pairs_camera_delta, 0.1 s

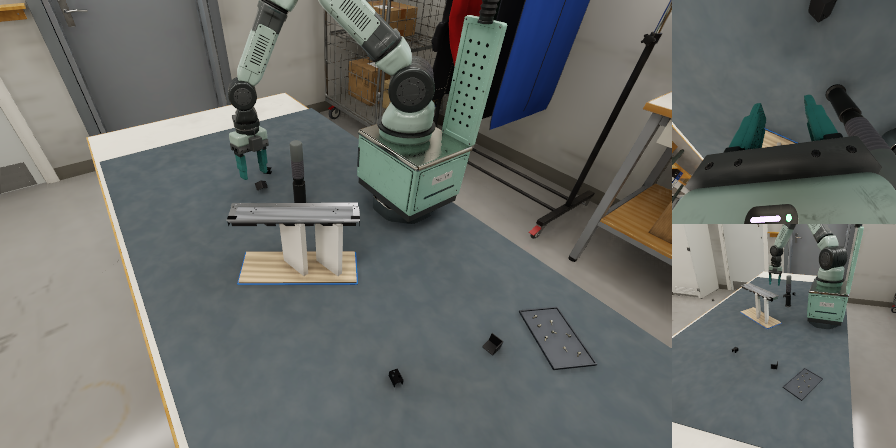R -243 -155 1075, 0 83 56, 74 -38 56, 55. Camera 1482, 0 -76 -65

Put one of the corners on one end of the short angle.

position x=-9 y=-7 z=+57 rotation rx=+2.2 ry=+6.2 rz=+4.5
